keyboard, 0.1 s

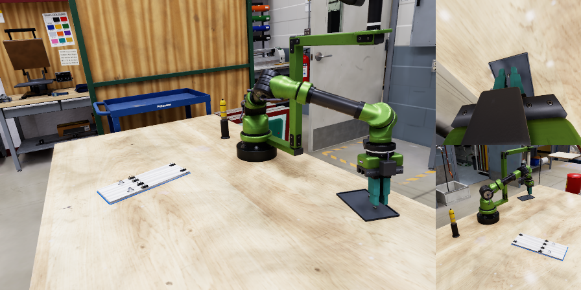R 391 430 693, 1 99 -13, -100 0 -6, 13. Camera 473, -3 33 94, 100 8 0

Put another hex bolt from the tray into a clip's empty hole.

> d1 f3 w1
